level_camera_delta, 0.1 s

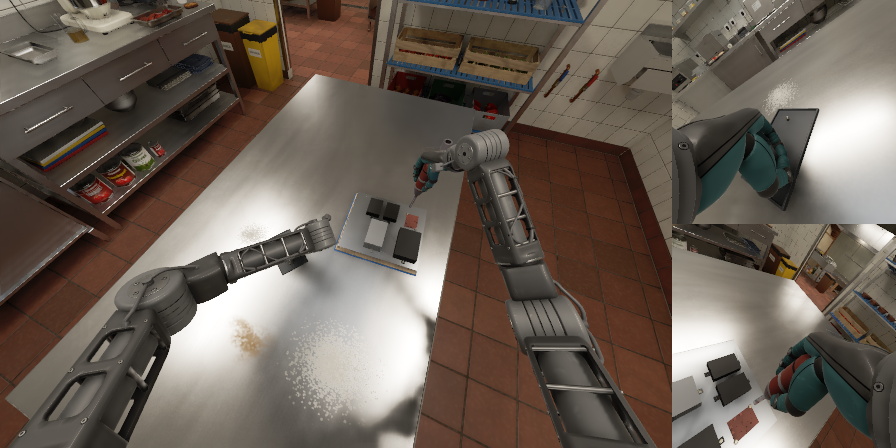R 262 515 466, -1 100 -4, -20 4 98, 27, tips 16 24 124, 24 65 125, 7 67 125, -10 44 56. L -144 715 320, -1 100 0, 98 1 -20, 0, tips 17 -39 106, 19 -52 108, 7 -44 64, -10 -41 57. Base. Head 0 58. Camera 1477, 0 85 52, 100 0 0

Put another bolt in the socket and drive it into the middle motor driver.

R500499500500500500485t502531489i498486495m500486495 L500490501t501497498i501504498m500500500r500499500
